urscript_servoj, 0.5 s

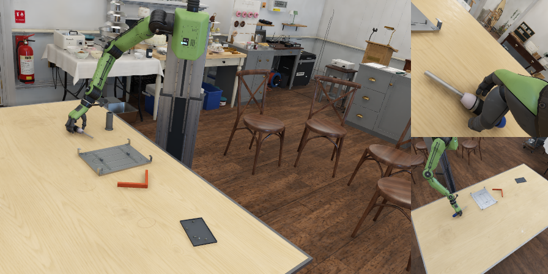R joints -37 47 78 -24 74, 210 -549 780, -7 -5 -100, 75 -66 -2, 56, tips 15 10 124, 24 78 125, 6 84 125, -10 40 66. Torso joints 850. Base. Camera 2087 -37 1657, -91 10 -40, 4 99 15
servoj([-0.6409, 0.8143, 1.3534, -0.4240, 1.2901])
rq_move(107)
set_thumb([0.015, 0.010, 0.124])
set_index([0.024, 0.078, 0.125])
set_middle([0.006, 0.084, 0.125])
set_ring([-0.010, 0.040, 0.066])
set_torso([0.850])
set_base([0.000, 0.000, 0.0000])

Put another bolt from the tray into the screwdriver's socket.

servoj([-0.7934, 0.9736, 1.5340, -0.5112, 1.4868])
rq_move(100)
set_index([0.024, 0.083, 0.125])
set_middle([0.006, 0.084, 0.126])
set_base([0.000, 0.000, -0.0002])
